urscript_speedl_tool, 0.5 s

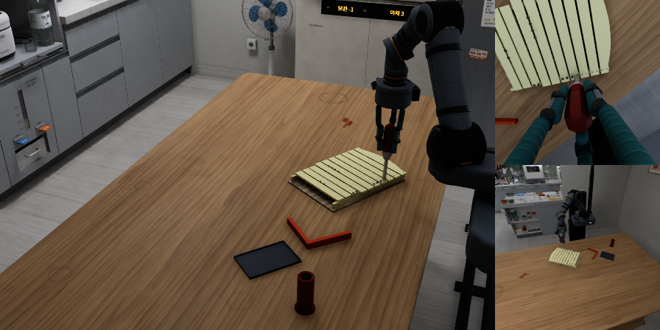R 398 795 1516, 0 100 1, 44 -1 90, 32. Base. Camera 945, -1 49 87, 100 2 0

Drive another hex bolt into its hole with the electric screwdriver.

speedl(in_tool([0.001, 0.000, -0.013, 0.00, 0.00, 0.00]), a=5)
rq_move(216)
set_base([0.000, 0.000, 0.000])
